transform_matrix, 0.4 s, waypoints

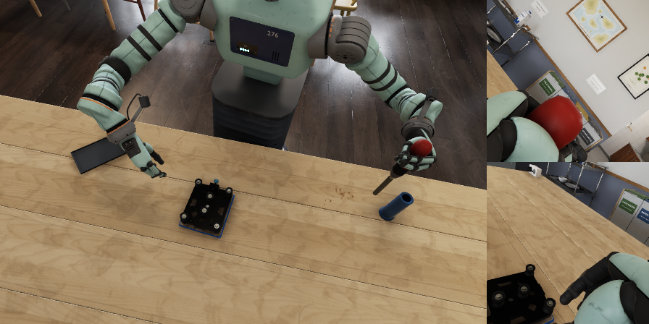R 545 -117 937, -27 35 -90, 79 61 0, 14, tips 13 21 105, 13 58 106, 6 36 62. L 429 400 1096, 70 -70 12, -71 -69 10, 0, tips 12 -42 99, 17 -31 100, 4 -31 99. Base. Camera 846 158 1554, -53 -12 -84, -32 94 7
right matrix: -0.546 0.794 -0.266 0.545 0.713 0.608 0.349 -0.117 0.439 0.001 -0.899 0.937; gripper: 0.014; thumb: 0.013 0.021 0.105; index: 0.013 0.058 0.106; middle: 0.006 0.036 0.062
left matrix: -0.013 -0.713 0.701 0.429 0.160 -0.694 -0.702 0.400 0.987 0.103 0.123 1.096; gripper: 0.000; thumb: 0.012 -0.042 0.099; index: 0.017 -0.031 0.100; middle: 0.004 -0.031 0.099
base: 0.000 0.000 0.000

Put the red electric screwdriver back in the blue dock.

right matrix: -0.547 0.794 -0.266 0.545 0.713 0.608 0.349 -0.117 0.439 0.001 -0.899 0.937; index: 0.012 0.058 0.106; middle: 0.005 0.036 0.062
left matrix: -0.032 -0.621 0.783 0.391 0.162 -0.776 -0.609 0.502 0.986 0.107 0.125 1.094; thumb: 0.024 -0.061 0.088; index: 0.015 -0.011 0.085; middle: 0.004 -0.031 0.098
